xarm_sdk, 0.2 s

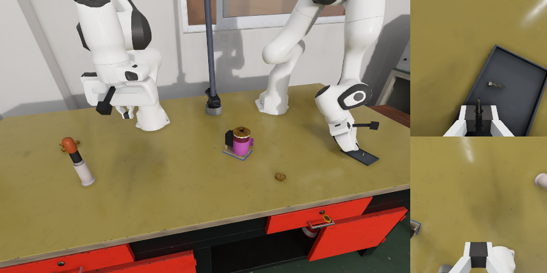R 501 -367 291, 0 0 -100, -28 -96 0, 0. L 502 512 21, 46 47 -76, 72 -70 1, 6. Camera 1067 -222 563, -82 12 -56, 18 98 -4
right.set_servo_cartesian([500.9, -366.9, 291.4, -179.9, 0.1, -16.1])
right.set_gripper_position(0)
left.set_servo_cartesian([501.9, 512.5, 20.8, 179.6, -40.8, 46.0])
left.set_gripper_position(65)

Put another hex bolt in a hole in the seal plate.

right.set_gripper_position(5)
left.set_servo_cartesian([501.6, 511.5, 32.8, 179.6, -40.8, 46.0])
left.set_gripper_position(48)
